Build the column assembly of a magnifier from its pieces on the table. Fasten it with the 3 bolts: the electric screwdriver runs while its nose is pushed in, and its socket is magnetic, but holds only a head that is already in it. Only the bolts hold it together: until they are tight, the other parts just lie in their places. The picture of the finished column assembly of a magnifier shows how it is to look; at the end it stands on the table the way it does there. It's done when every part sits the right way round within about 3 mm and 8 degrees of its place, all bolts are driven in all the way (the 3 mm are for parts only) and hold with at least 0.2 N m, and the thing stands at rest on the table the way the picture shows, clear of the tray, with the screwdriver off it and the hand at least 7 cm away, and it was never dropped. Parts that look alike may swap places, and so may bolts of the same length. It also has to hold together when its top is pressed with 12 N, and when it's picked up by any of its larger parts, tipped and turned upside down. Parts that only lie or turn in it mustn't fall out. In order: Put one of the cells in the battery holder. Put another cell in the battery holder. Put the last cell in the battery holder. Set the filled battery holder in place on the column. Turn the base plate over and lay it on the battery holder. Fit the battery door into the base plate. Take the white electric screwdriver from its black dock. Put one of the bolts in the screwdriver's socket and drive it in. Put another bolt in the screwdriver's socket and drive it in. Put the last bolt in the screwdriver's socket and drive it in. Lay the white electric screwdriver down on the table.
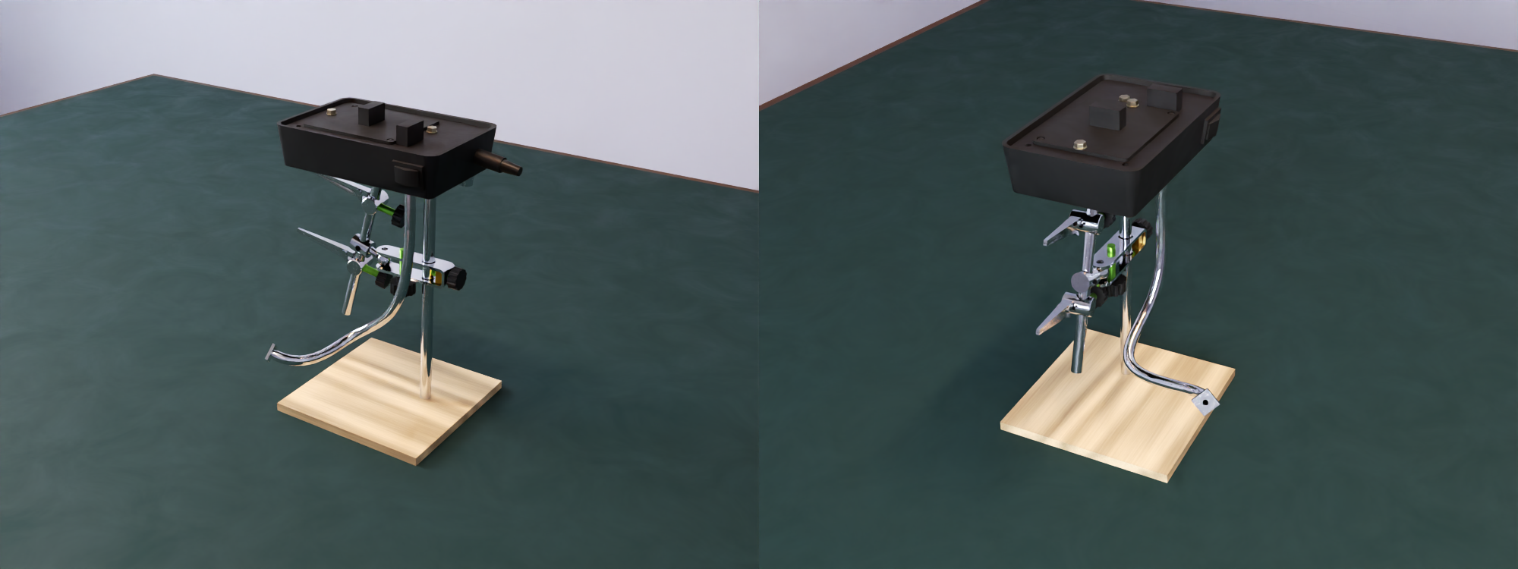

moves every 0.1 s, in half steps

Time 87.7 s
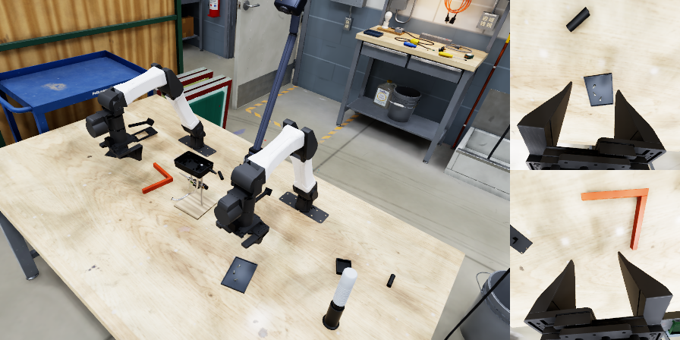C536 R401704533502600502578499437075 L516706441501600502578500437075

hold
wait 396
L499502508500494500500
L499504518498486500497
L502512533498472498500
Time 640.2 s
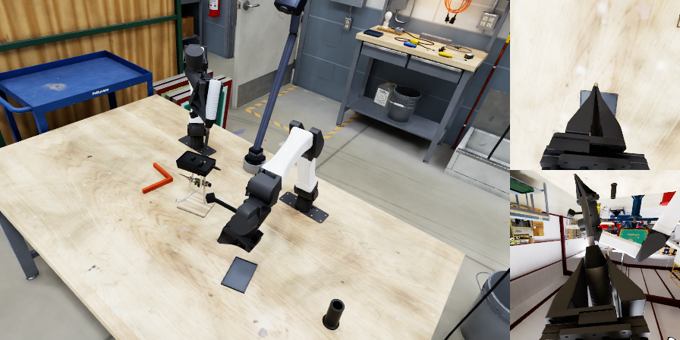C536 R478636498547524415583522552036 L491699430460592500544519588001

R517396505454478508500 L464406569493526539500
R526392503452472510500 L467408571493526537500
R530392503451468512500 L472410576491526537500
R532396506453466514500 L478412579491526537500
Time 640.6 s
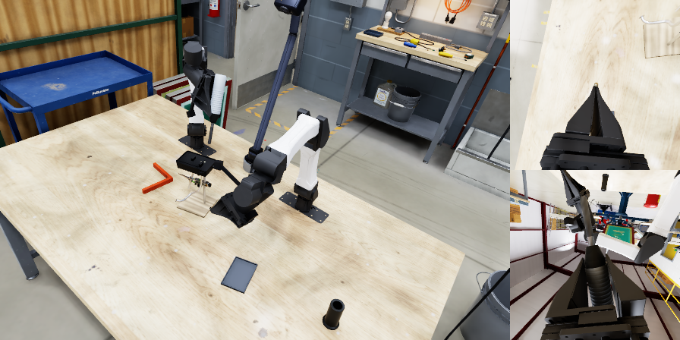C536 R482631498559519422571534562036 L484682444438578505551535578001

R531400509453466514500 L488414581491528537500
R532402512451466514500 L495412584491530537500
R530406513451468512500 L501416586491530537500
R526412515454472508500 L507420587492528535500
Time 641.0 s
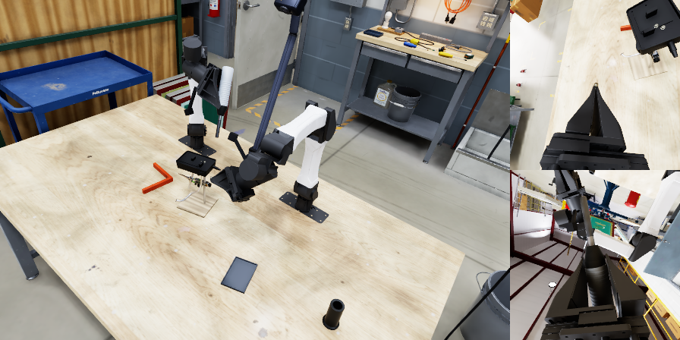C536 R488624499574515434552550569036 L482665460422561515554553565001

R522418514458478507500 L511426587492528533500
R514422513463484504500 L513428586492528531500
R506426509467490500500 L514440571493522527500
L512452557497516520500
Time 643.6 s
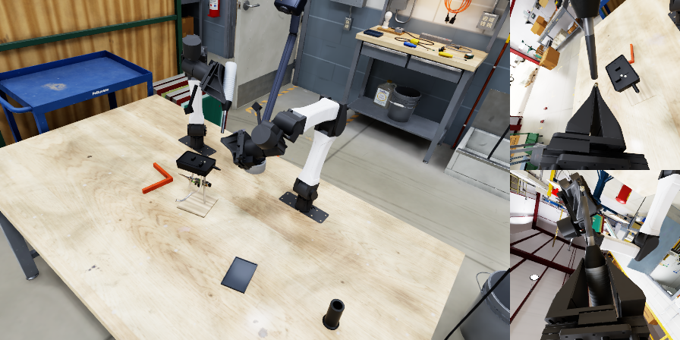C536 R491621500580512441542558570036 L487646482414541530551570550001

L502490511
L503488509
L503488507
L503488507
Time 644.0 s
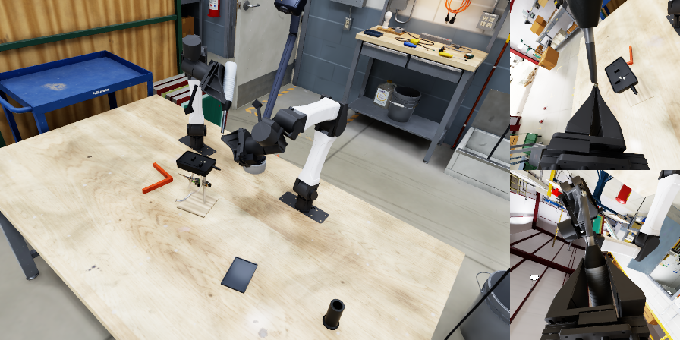C536 R491621500580512441542558570036 L488645484414541530551569551001

L501490506
R501440506 L501492506
R501444504476498498500 L503492507500500502500
R504448503478498498500 L503488507499502504500
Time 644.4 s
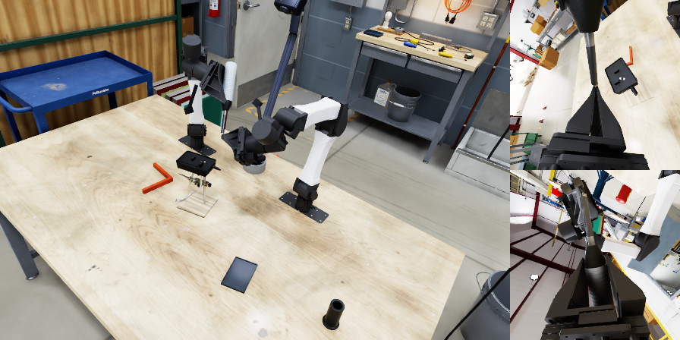C536 R492621500580512442542558570036 L488644484414541530551569551001

R502450502
R500452500
R500454500480500499500 L501488506501504504500
R496458499482502499500
R494458499 L503486509
R496460499 L503486507
R498458500
R500458500482500499500 L501486506499504506500
R500460500 L499484504
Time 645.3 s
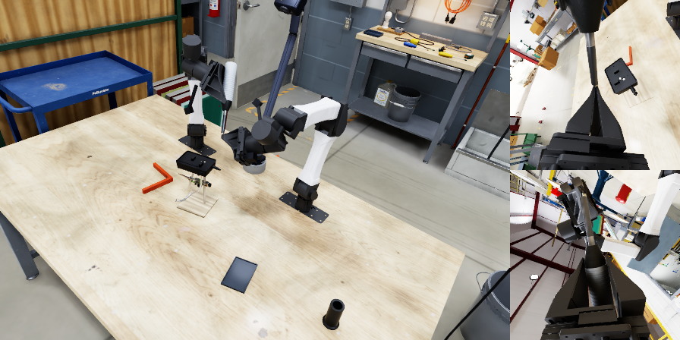C536 R492621500581512442542558570036 L488644484414541530551569551001

R498462500484500499500 L499482504
R496466499486500498500 L501482506512500500500
R496468497488502498500 L503482507525496494500
L503482509534494490500
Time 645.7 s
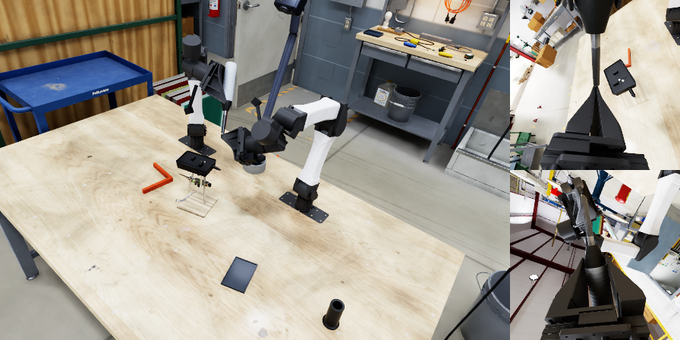C536 R492621500581512442542557570036 L488644483415542531552563557001

R496468497 L505482509534496490500
R494468497 L505482507525498494500
hold
R498468498486502500500
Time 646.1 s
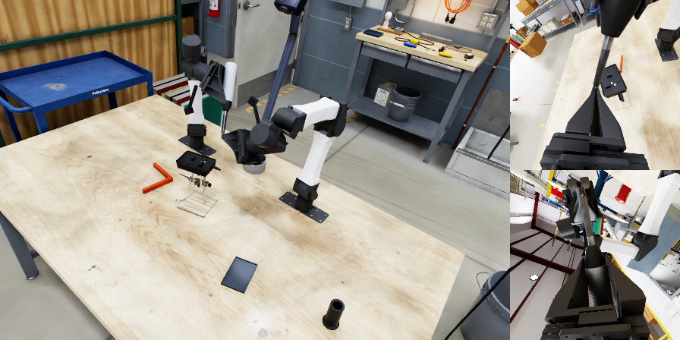C536 R491621500580512442542557570036 L488644484417544535554548569001

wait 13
R497470495 L504478511503504509500
R495474491488504500500 L507472516505506509500
R495476491488508498500 L509468518504508511500
R494478491489514492500 L508464522504510513500
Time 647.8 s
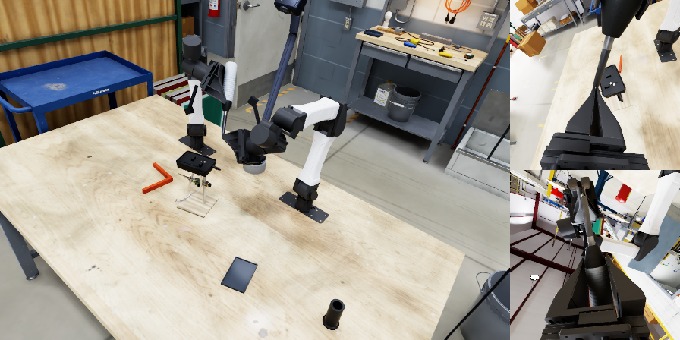C536 R492621500580512441543557570036 L488644485417544536555547569001

R492480488490520488500 L507462519502510514500
R490482488490522486500
R490484488491526482500
R490484490492532476500
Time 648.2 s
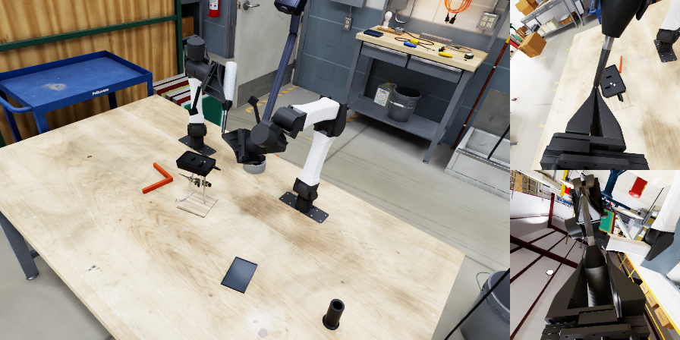C536 R492621500573503431557553563036 L488643485417544536555548568001

R490484490491536472500
R487484492491536472500
R487486492493536472500
R487486494493536470500
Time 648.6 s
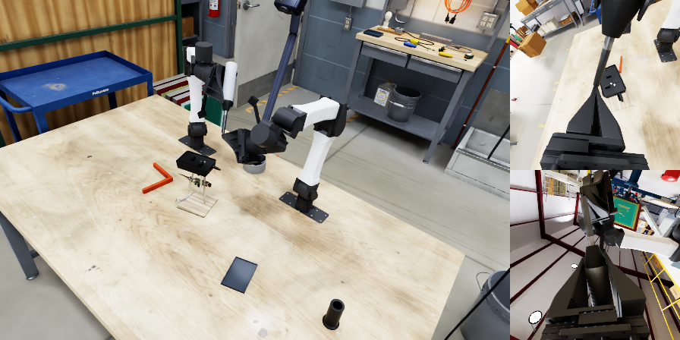C536 R491620500556491418577541548036 L488643484417544536555548568000

R487486494493536470500
R487488494493536470500
R489490492495536471500
R492494490495536471500
